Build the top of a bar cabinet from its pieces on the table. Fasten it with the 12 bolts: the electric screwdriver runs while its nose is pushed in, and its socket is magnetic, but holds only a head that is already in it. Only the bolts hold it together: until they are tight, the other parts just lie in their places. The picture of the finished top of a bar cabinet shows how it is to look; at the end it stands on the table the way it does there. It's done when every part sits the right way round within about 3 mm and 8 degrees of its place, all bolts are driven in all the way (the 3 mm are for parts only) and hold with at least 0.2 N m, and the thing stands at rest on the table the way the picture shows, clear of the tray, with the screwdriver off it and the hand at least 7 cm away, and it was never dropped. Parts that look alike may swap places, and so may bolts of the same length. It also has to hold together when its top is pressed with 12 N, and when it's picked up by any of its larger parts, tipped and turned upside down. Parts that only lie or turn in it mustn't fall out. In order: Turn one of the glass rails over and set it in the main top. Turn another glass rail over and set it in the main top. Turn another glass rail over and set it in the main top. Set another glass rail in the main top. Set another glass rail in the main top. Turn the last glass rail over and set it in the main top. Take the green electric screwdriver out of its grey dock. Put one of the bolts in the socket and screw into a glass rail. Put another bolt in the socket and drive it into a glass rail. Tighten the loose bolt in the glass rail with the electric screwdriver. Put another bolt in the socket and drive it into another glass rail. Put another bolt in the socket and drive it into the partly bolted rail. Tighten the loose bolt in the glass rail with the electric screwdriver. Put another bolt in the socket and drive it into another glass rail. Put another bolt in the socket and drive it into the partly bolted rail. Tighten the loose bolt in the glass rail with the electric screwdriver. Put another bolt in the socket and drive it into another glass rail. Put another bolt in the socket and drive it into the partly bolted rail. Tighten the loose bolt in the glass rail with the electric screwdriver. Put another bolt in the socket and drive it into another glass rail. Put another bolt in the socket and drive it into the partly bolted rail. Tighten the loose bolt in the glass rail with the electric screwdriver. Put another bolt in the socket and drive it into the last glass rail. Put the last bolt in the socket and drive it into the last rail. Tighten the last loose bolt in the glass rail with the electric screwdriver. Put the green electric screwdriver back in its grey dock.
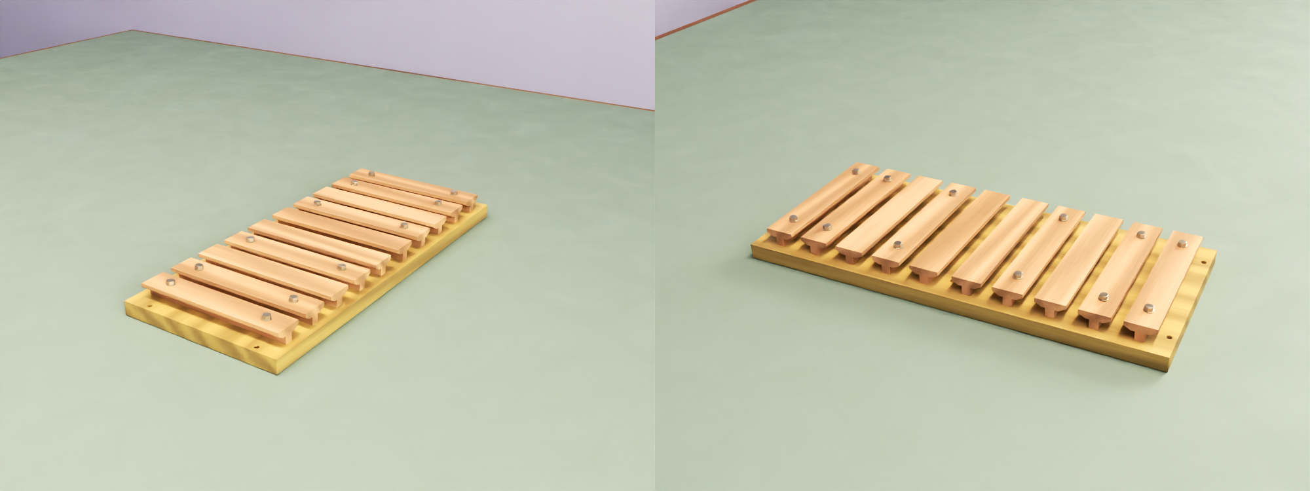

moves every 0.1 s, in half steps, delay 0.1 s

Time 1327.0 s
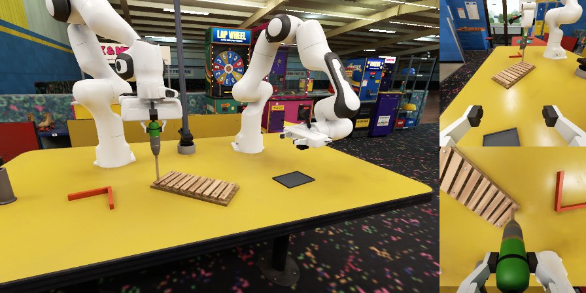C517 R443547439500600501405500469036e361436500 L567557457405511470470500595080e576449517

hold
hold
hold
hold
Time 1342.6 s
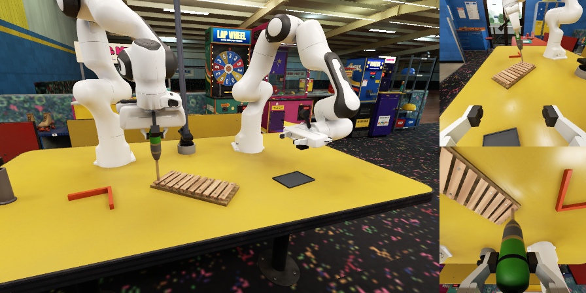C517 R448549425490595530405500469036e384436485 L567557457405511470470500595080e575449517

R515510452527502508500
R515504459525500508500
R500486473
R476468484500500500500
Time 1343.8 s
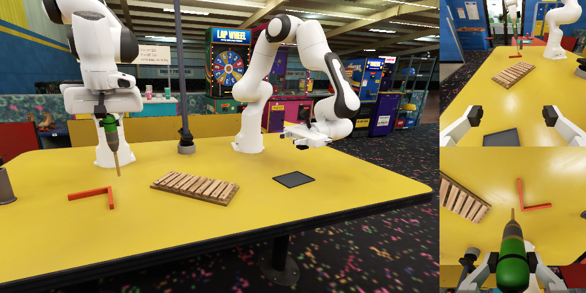C517 R412534414496599515405500470036e355437500 L567557457405511470470500595080e576449517

R399460494485500495500
R400458492487500496500
R397456493490500497500e453532565
R395456495492500500500
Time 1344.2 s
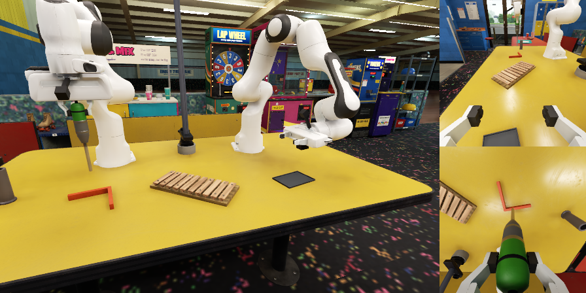C517 R391525412500600505405501469036e342443516 L567557457405511470470500595080e576449517

R394458497
R396458497497502501500
R396462497e487522536
R394464498
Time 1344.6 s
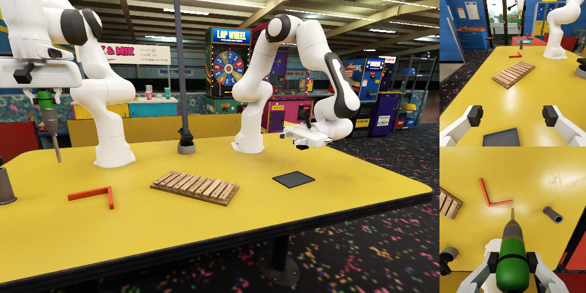C517 R369517412500600502405500469036e338449526 L567557457405511470470500595080e576449517

R392470498500500500500
R392478496
R392490496e498506508
R393498494
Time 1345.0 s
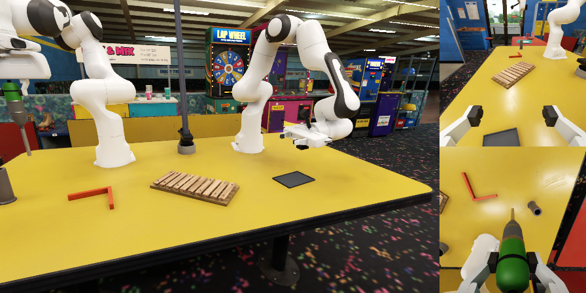C517 R346513411500600502405501469036e337451530 L567557457405511470470500595080e576449517

R394506492
R398510491e497496489
R426518494
R463526497
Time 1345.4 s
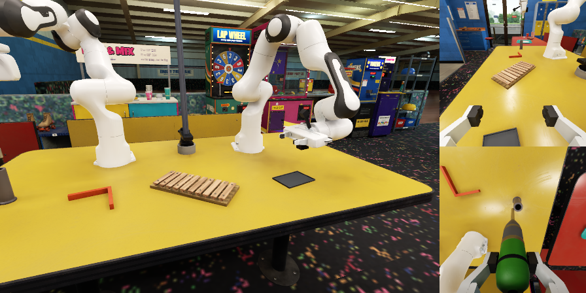C517 R326516410501600502405501469036e336451528 L567557457405511470470500595080e576449517

R488522498
R496510499
hold
hold
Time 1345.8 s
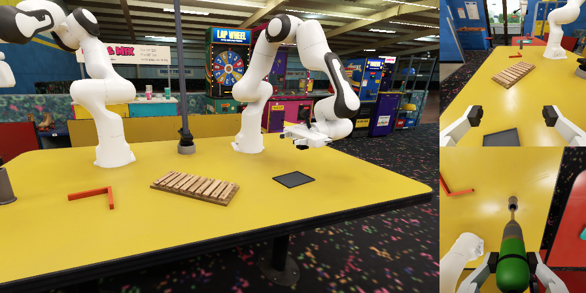C517 R325519410500600502405500470036e336450528 L567557457405511470470500595080e576449517

hold
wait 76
R500502500
R498516499
R498534499
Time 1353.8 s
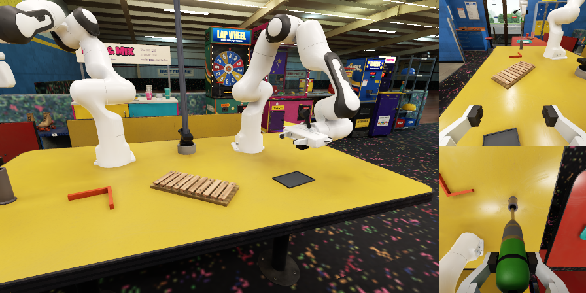C517 R325521410500600502405500469036e336450527 L567557457405511470470500595080e576449517

R499554502
R501568503e496496486
R502574501
R500576500
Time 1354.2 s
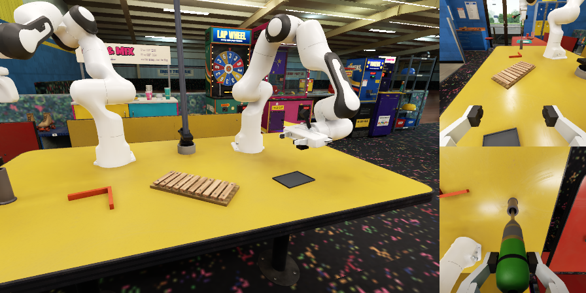C517 R325534410500600502405501469036e336449524 L567557457405511470470500595080e576449517

R497574501e497490470
R495564503
R497542501
R500524500
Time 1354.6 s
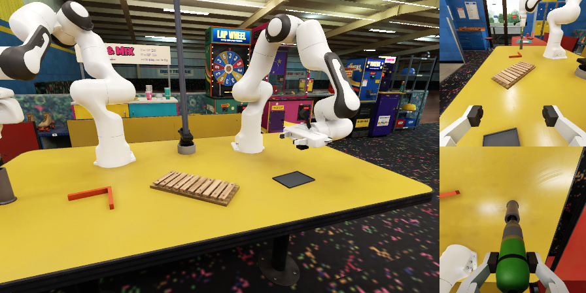C517 R324547410500600502405501469036e335447518 L567557457405511470470500595080e576449517

R502514501
R499512502
R499506502
R500504500
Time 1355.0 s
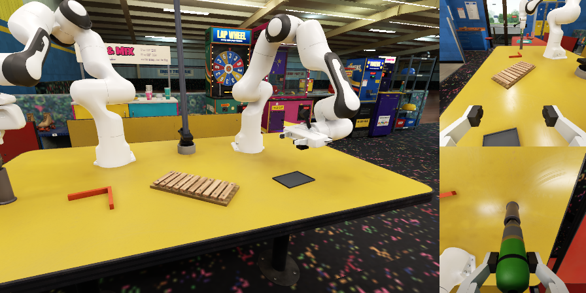C517 R324551410500600502405501469036e336447516 L567557457405511470470500595080e576449517

hold
hold
R498500499
R498504499501500503530
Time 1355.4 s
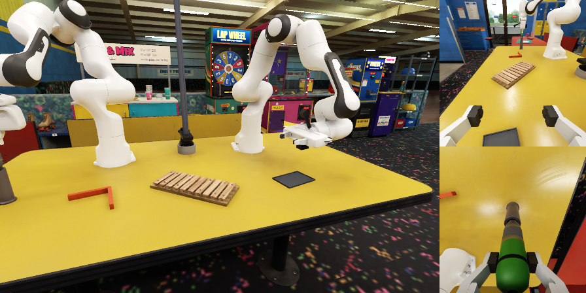C517 R324551410501600502405501469036e336446516 L567557457405511470470500595080e576449517

hold
hold
hold
hold
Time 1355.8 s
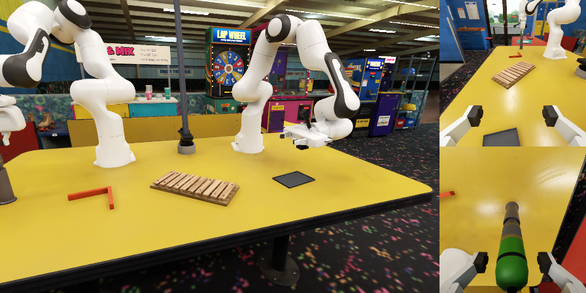C517 R324552410499600502405500469066e336446515 L567557457405511470470500595080e576449517

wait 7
R500496500
R500484500
R500466500
R500440500e494514538
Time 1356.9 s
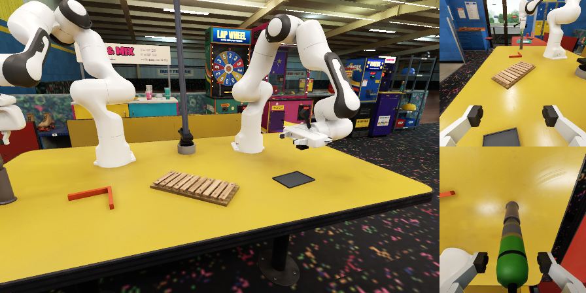C517 R324550410499600502405500469066e336446516 L567557457405511470470500595080e576449517

R503422499
R503414499
R501422498
R500442500501500498500
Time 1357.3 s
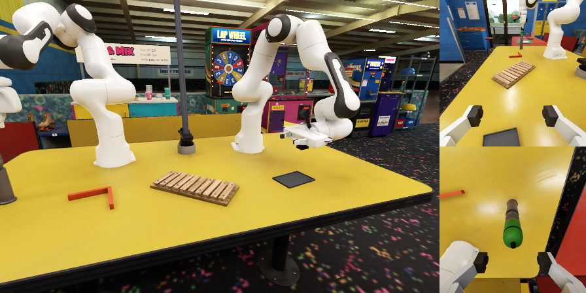C517 R324536410499600502405500469066e336449524 L567557457405511470470500595080e576449517

R501466498
R501486498
hold
hold
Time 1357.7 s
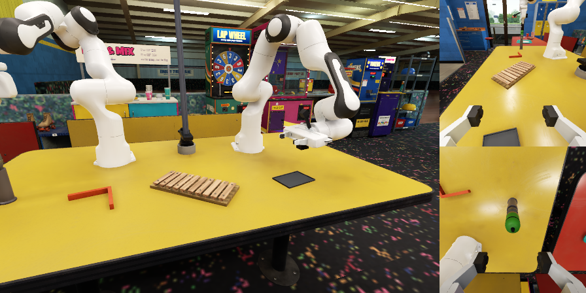C517 R324527410500600502405500469066e336450526 L567557457405511470470500595080e576449517

hold
hold
hold
hold
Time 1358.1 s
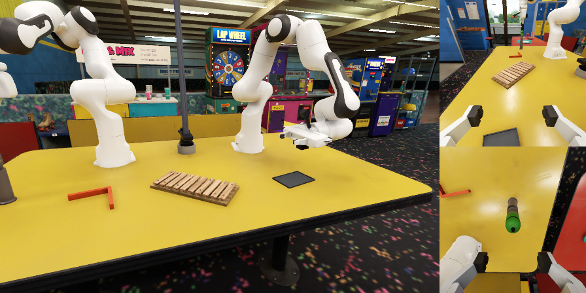C517 R324527410500600502405501469066e336449526 L567557457405511470470500595080e576449517

hold
hold
hold
hold
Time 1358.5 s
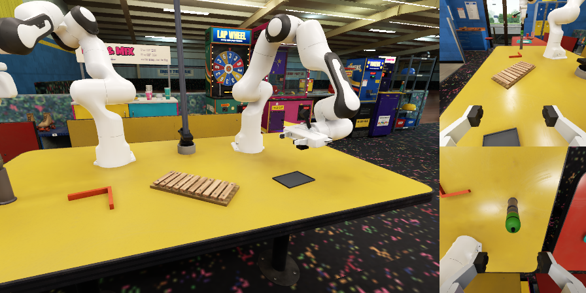C517 R324527410500600502405501469066e336449526 L567557457405511470470500595080e576449517

done
